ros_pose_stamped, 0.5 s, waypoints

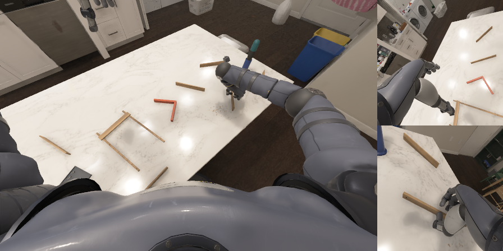R 604 -274 26, 14 -1 -99, -13 -99 0, 6, tips 17 31 105, 19 61 106, 6 43 73, -10 40 65, -21 39 59. L 477 187 463, 0 0 -100, -100 0 0, 96, tips 15 12 123, 21 -106 124, 4 -106 125, -13 -107 122, -28 -104 102. Base. Camera 114 -1 594, 46 -1 -89, -2 -100 0
right_pose: {position: {x: 0.6035, y: -0.2743, z: 0.0262}, orientation: {x: 0.996, y: -0.064, z: 0.069, w: 0.002}}
right_gripper: {position: 0.0062}
right_thumb: {thumb_x: 0.0174, thumb_y: 0.0308, thumb_z: 0.1050}
right_index: {index_x: 0.0186, index_y: 0.0608, index_z: 0.1061}
right_middle: {middle_x: 0.0062, middle_y: 0.0433, middle_z: 0.0728}
right_ring: {ring_x: -0.0096, ring_y: 0.0404, ring_z: 0.0648}
right_little: {little_x: -0.0212, little_y: 0.0389, little_z: 0.0585}
left_pose: {position: {x: 0.4772, y: 0.1871, z: 0.4632}, orientation: {x: 0.708, y: -0.706, z: -0.001, w: 0.002}}
left_gripper: {position: 0.0960}
left_thumb: {thumb_x: 0.0151, thumb_y: 0.0120, thumb_z: 0.1231}
left_index: {index_x: 0.0211, index_y: -0.1057, index_z: 0.1242}
left_middle: {middle_x: 0.0040, middle_y: -0.1062, middle_z: 0.1253}
left_ring: {ring_x: -0.0125, ring_y: -0.1069, ring_z: 0.1215}
left_little: {little_x: -0.0281, little_y: -0.1044, little_z: 0.1022}
base: {forward: 0.0000, left: 0.0000, turn_left: 0.000}

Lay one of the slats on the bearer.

right_pose: {position: {x: 0.6025, y: -0.2774, z: 0.0079}, orientation: {x: 0.996, y: -0.062, z: 0.070, w: 0.002}}
right_gripper: {position: 0.0028}
right_thumb: {thumb_x: 0.0173, thumb_y: 0.0337, thumb_z: 0.1053}
right_index: {index_x: 0.0181, index_y: 0.0596, index_z: 0.1067}
right_middle: {middle_x: 0.0062, middle_y: 0.0432, middle_z: 0.0722}
right_ring: {ring_x: -0.0096, ring_y: 0.0403, ring_z: 0.0626}
right_little: {little_x: -0.0204, little_y: 0.0388, little_z: 0.0563}
left_pose: {position: {x: 0.4770, y: 0.1869, z: 0.4633}, orientation: {x: 0.708, y: -0.706, z: -0.001, w: 0.002}}
